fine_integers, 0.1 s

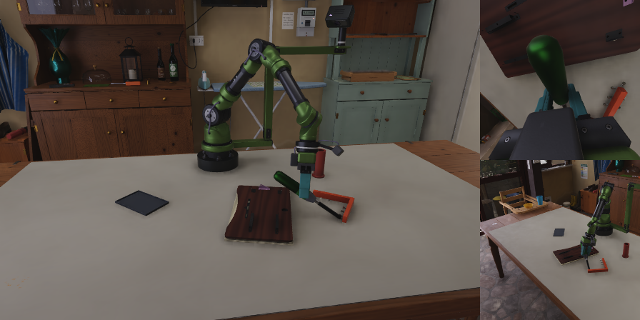R 433 222 69, 24 -8 -97, -91 34 -25, 32. Camera 1257 -93 507, -92 14 -36, 15 99 0
43274,22213,6901,-17023,24426,-3020,3242

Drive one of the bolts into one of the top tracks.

43331,22291,7103,-17072,24440,-3064,2247
